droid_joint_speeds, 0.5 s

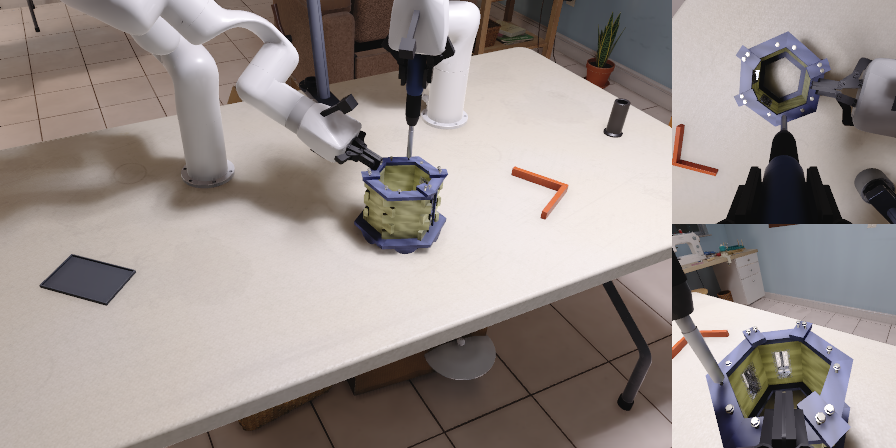R joints 92 -33 -63 166 -171 40 151, 378 -68 916, 73 58 -36, 58 -80 -11, 0. L joints 24 -6 19 107 2 79 -1, 387 19 1087, 0 1 -100, -68 -73 0, 34. Camera 1307 -566 1572, -72 33 -62, 42 91 0

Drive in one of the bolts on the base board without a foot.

[0.00, 0.00, 0.00, 0.00, 0.00, 0.00, 0.00, 1.00, 0.00, 0.00, 0.00, 0.00, 0.00, 0.00, 0.00, 1.00]
